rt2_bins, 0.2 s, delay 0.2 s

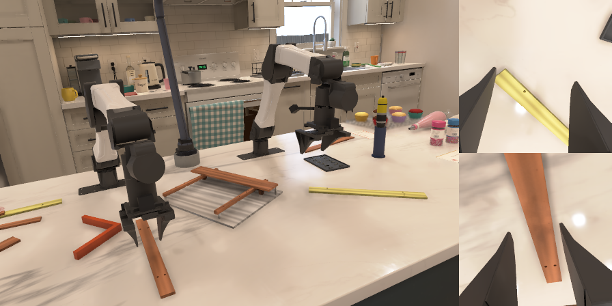R 532 -251 37, 20 -1 -98, 1 100 -1, 47. L 398 296 106, -3 -5 -100, 4 100 -5, 75. Camera 1169 -317 412, -88 38 -30, 41 91 -7

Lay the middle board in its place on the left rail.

0 128 128 127 128 128 128 95 128 128 128 128 128 128 0
